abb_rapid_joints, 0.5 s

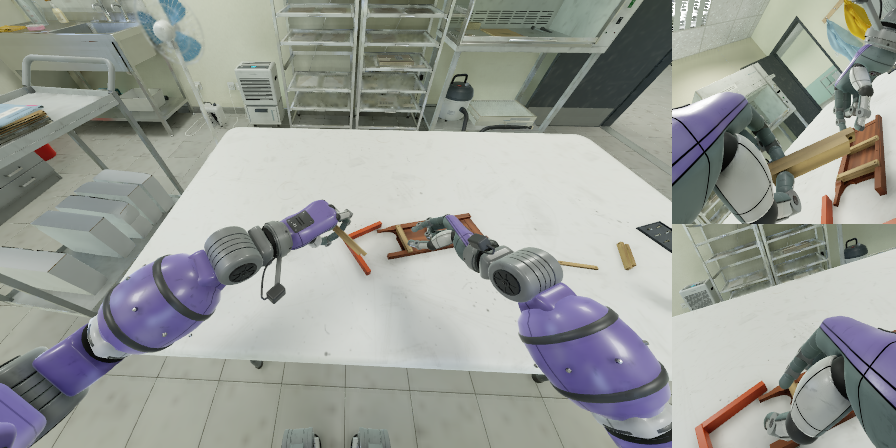R joints 18 39 -5 121 36 -45 65, 489 -190 876, 32 69 -66, 91 -41 1, 16, tips 15 25 124, 15 69 125, 6 44 74, -10 40 66. L joints 46 41 -45 123 38 -27 2, 466 -11 924, 43 -47 -77, -42 65 -63, 3, tips 18 -34 106, 18 -57 108, 7 -45 62, -10 -43 56. Torso joints 429. Base. Head 0 50. Camera 164 0 1307, 64 0 -77, 0 -100 0
T_ROB_R: MoveAbsJ [17.8,38.9,-4.9,121.3,35.6,-44.6,65.4], vmax, fine, tool0;
T_ROB_R: g_MoveTo 16.2;
T_ROB_R: Set_thumb [14.9,24.9,123.9];
T_ROB_R: Set_index [15.1,68.5,125.3];
T_ROB_R: Set_middle [6.3,43.6,74.5];
T_ROB_R: Set_ring [-9.8,40.4,66.1];
T_ROB_L: MoveAbsJ [46.2,40.7,-44.6,122.5,37.7,-26.7,1.7], vmax, fine, tool0;
T_ROB_L: g_MoveTo 2.5;
T_ROB_L: Set_thumb [18.2,-33.6,106.3];
T_ROB_L: Set_index [18.4,-57.3,108.1];
T_ROB_L: Set_middle [6.5,-45.0,62.5];
T_ROB_L: Set_ring [-9.9,-42.7,55.8];
Set_torso [429.4];
Set_base [0.0,0.0,0.0];
Set_head [0.0,50.0];

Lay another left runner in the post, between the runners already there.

T_ROB_R: MoveAbsJ [38.7,44.5,-16.9,124.2,51.7,-67.0,66.8], vmax, fine, tool0;
T_ROB_R: g_MoveTo 16.1;
T_ROB_R: Set_thumb [15.0,24.8,123.9];
T_ROB_R: Set_index [15.0,68.6,125.3];
T_ROB_R: Set_middle [6.3,43.7,74.1];
T_ROB_R: Set_ring [-9.8,40.5,65.5];
T_ROB_L: g_MoveTo 0.0;
T_ROB_L: Set_thumb [19.0,-38.5,103.4];
T_ROB_L: Set_index [18.9,-52.2,105.8];
T_ROB_L: Set_middle [6.6,-44.8,63.1];
T_ROB_L: Set_ring [-9.9,-42.1,56.3];
Set_base [0.0,-0.1,0.0];
